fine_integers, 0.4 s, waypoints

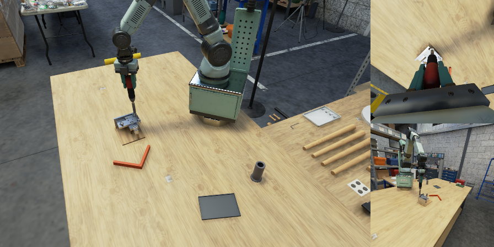R 221 -375 251, 0 0 -100, -26 97 1, 32. Camera 1030 166 841, -71 -24 -66, -32 95 1
22107,-37481,25090,4084,-31124,-83,3154

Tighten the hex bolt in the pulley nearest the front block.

22259,-37492,24894,4092,-31126,-74,0
